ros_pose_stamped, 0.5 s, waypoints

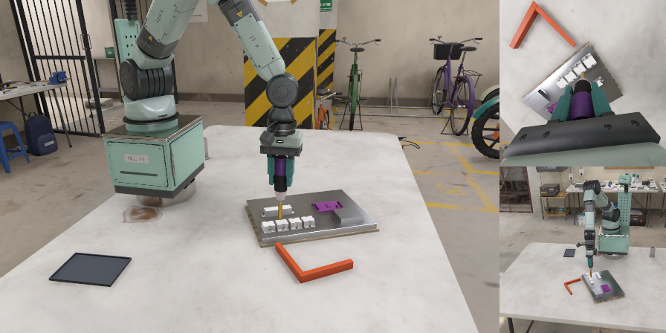R 411 -145 913, -1 -1 -100, -100 1 1, 33. Camera 550 -932 1271, -25 89 -37, 97 26 -2
pose: {position: {x: 0.4109, y: -0.1455, z: 0.9133}, orientation: {x: 0.703, y: -0.711, z: 0.000, w: 0.006}}
gripper: {position: 0.0329}

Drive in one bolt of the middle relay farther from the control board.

pose: {position: {x: 0.4109, y: -0.1455, z: 0.9103}, orientation: {x: 0.707, y: -0.707, z: 0.001, w: 0.003}}
gripper: {position: 0.0000}
